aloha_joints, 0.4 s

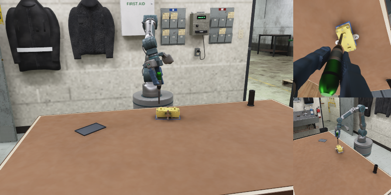R joints -19 4 112 19 53 -60, 457 215 222, 11 31 -95, -94 35 1, 29. Torso joints 17. Base. Camera 1818 651 550, -89 -35 -28, -36 93 -2
[-0.335, 0.064, 1.957, 0.325, 0.928, -1.044, 0.33, 0.017, 0.000, 0.000, 0.000]

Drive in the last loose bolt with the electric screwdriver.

[-0.319, 0.056, 1.964, 0.318, 0.922, -1.045, 0.00, 0.017, 0.000, 0.000, 0.000]
